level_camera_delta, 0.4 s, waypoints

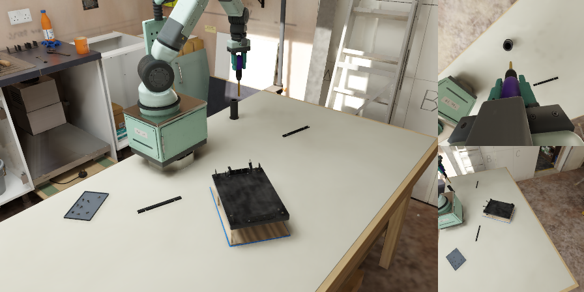R 73 559 1688, 0 100 0, 92 0 39, 35. Camera 838, -2 50 87, 100 3 0

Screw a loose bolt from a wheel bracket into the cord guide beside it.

R548488361500548500490
